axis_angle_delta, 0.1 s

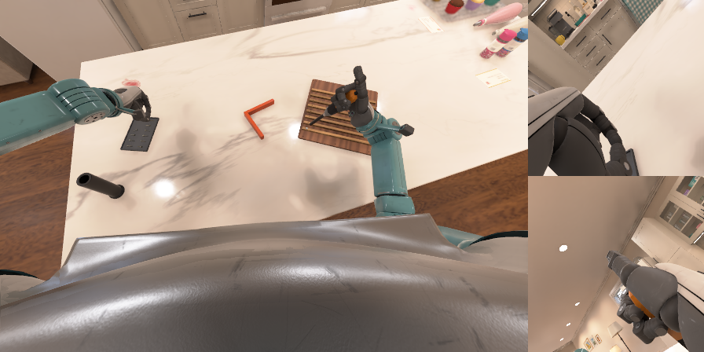R 432 -178 234, -35 91 24, 86 20 47, 0, tips 67 94 79, 22 40 69, 5 34 57. L 561 343 92, 12 1 -99, -99 -5 -12, 0, tips 18 -40 106, 19 -52 108, 7 -45 63. Base. Head -4 68. Camera 135 -4 550, 37 -3 -93, -7 -100 0

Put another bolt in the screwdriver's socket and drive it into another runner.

right position: 0.0 0.0 0.0; rotation: -0.73 -0.68 -0.05 0.3; thumb: -0.3 0.2 0.0; index: 0.1 0.3 -0.6; middle: 0.0 0.5 -0.2
left position: -1.4 -2.5 0.3; rotation: 0.00 0.00 1.00 6.0; thumb: 0.1 -0.4 -0.2; index: 0.1 0.4 -0.2; middle: 0.0 0.0 0.0
base: 0.0 0.0 0.0
